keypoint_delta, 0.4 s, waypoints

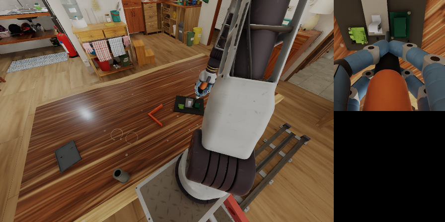R 214 473 552, -18 98 -6, 96 16 -24, 0, tips 20 -6 145, 18 5 146, -18 5 146, -18 -10 145. Base. Head -34 50. Camera 1380, 0 77 64, 100 0 0

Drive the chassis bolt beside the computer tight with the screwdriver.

R487498495508503506517502503t499510496i500483491m500485492r500516493 B500500500
